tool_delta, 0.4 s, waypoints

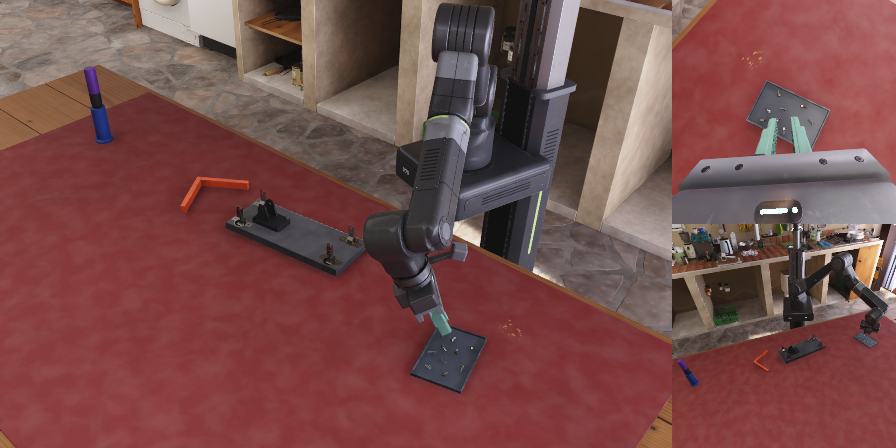R 188 887 929, 45 89 3, 6 1 -100, 19. Base. Camera 971, 0 59 81, 100 0 0

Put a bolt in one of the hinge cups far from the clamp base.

R503491518500550499497 B500500500
